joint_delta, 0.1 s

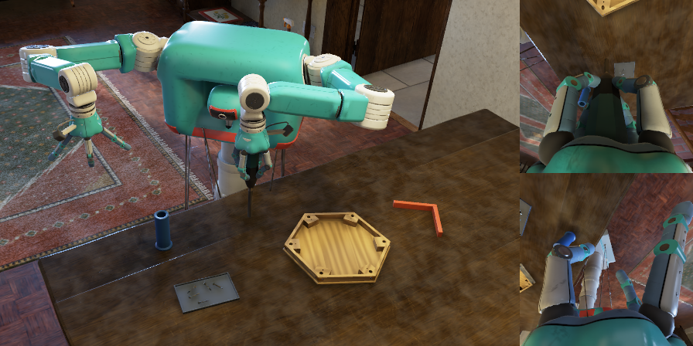R joints 82 63 -57 100 -82 103 26, 463 -264 284, 0 0 -100, -87 -50 0, 49, tips 0 -31 123, 93 0 111, 0 31 123, -95 0 110. L joints 94 51 -65 101 -77 100 145, 440 151 301, 0 1 -100, 29 96 1, 27, tips 0 19 122, 20 0 122, 0 -21 122, -20 0 122. Torso joints 420. Base. Camera 1541 392 1104, -80 -16 -58, -22 97 4

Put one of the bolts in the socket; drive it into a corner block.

R512471495484491500498499i502500498m500500500r498500498 L493528505522507501510485t500471479i460498466m500541466r541498465 B502495564
